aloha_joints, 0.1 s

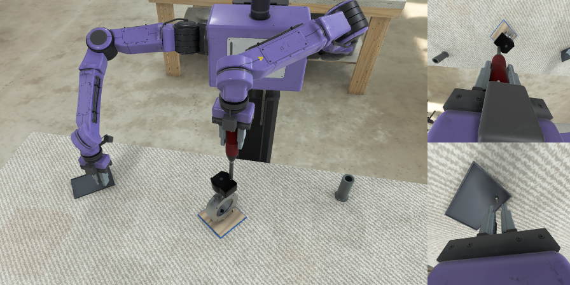R joints 107 83 43 91 -70 -67 32, 432 -524 39, 5 0 -100, 12 99 1, 16. L joints 132 -2 58 68 -8 -99 74, 508 -50 368, -1 -1 -100, -17 -99 1, 35. Torso joints 762. Camera 1136 -5 1008, -69 -10 -72, -12 99 -3
[2.300, -0.035, 1.014, 1.187, -0.143, -1.721, 1.294, 0.37, 1.870, 1.450, 0.755, 1.595, -1.230, -1.170, 0.562, 0.17, 0.762]

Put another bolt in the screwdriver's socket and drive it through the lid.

[2.299, -0.032, 1.012, 1.194, -0.148, -1.714, 1.292, 0.00, 1.870, 1.451, 0.755, 1.596, -1.231, -1.171, 0.563, 0.17, 0.763]
